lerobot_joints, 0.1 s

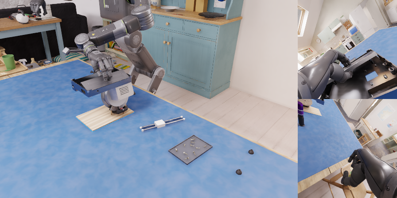R joints 52 78 -35 121 89 -71 4, 400 -304 324, 0 0 -100, 82 57 0, 19, tips 17 23 106, 17 71 108, 6 44 75, -10 41 66, -22 39 60. L joints 74 51 -93 77 21 -104 118, 522 540 195, 6 53 -84, -4 -84 -54, 20, tips 16 -30 124, 23 -64 126, 6 -65 125, -10 -41 63, -22 -40 57. Torso joints 343. Base. Camera 1047 1339 621, -61 -62 -49, -71 70 0
{"right_j1.pos": 51.5, "right_j2.pos": 77.8, "right_j3.pos": -35.2, "right_j4.pos": 120.6, "right_j5.pos": 88.7, "right_j6.pos": -71.0, "right_j7.pos": 4.1, "right_grip.pos": 20, "right_thumb_x.pos": 17.0, "right_thumb_y.pos": 23.4, "right_thumb_z.pos": 106.2, "right_index_x.pos": 16.8, "right_index_y.pos": 70.6, "right_index_z.pos": 107.8, "right_middle_x.pos": 5.8, "right_middle_y.pos": 44.0, "right_middle_z.pos": 74.7, "right_ring_x.pos": -10.0, "right_ring_y.pos": 40.6, "right_ring_z.pos": 65.5, "right_little_x.pos": -21.5, "right_little_y.pos": 39.4, "right_little_z.pos": 59.8, "left_j1.pos": 74.0, "left_j2.pos": 50.7, "left_j3.pos": -93.1, "left_j4.pos": 76.6, "left_j5.pos": 20.6, "left_j6.pos": -103.7, "left_j7.pos": 117.6, "left_grip.pos": 21, "left_thumb_x.pos": 15.6, "left_thumb_y.pos": -29.7, "left_thumb_z.pos": 124.3, "left_index_x.pos": 23.4, "left_index_y.pos": -63.8, "left_index_z.pos": 125.5, "left_middle_x.pos": 5.7, "left_middle_y.pos": -65.1, "left_middle_z.pos": 124.9, "left_ring_x.pos": -10.2, "left_ring_y.pos": -40.6, "left_ring_z.pos": 63.4, "left_little_x.pos": -21.5, "left_little_y.pos": -39.9, "left_little_z.pos": 57.4, "t1.pos": 342.7, "forward.pos": 0.0, "left.pos": 0.0, "turn_left.pos": 0.0}

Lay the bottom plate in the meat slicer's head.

{"right_j1.pos": 51.5, "right_j2.pos": 77.8, "right_j3.pos": -35.2, "right_j4.pos": 120.6, "right_j5.pos": 88.7, "right_j6.pos": -71.0, "right_j7.pos": 4.1, "right_grip.pos": 20, "right_thumb_x.pos": 16.7, "right_thumb_y.pos": 23.8, "right_thumb_z.pos": 106.7, "right_index_x.pos": 16.8, "right_index_y.pos": 70.6, "right_index_z.pos": 107.7, "right_middle_x.pos": 5.8, "right_middle_y.pos": 44.1, "right_middle_z.pos": 74.7, "right_ring_x.pos": -10.0, "right_ring_y.pos": 40.7, "right_ring_z.pos": 65.5, "right_little_x.pos": -21.4, "right_little_y.pos": 39.4, "right_little_z.pos": 59.8, "left_j1.pos": 73.8, "left_j2.pos": 49.1, "left_j3.pos": -92.5, "left_j4.pos": 74.6, "left_j5.pos": 21.3, "left_j6.pos": -105.5, "left_j7.pos": 118.2, "left_grip.pos": 19, "left_thumb_x.pos": 15.9, "left_thumb_y.pos": -30.5, "left_thumb_z.pos": 123.9, "left_index_x.pos": 23.2, "left_index_y.pos": -62.6, "left_index_z.pos": 125.3, "left_middle_x.pos": 5.7, "left_middle_y.pos": -64.7, "left_middle_z.pos": 124.8, "left_ring_x.pos": -10.2, "left_ring_y.pos": -40.6, "left_ring_z.pos": 63.5, "left_little_x.pos": -21.1, "left_little_y.pos": -40.0, "left_little_z.pos": 56.6, "t1.pos": 342.6, "forward.pos": 0.0, "left.pos": 0.2, "turn_left.pos": 0.0}
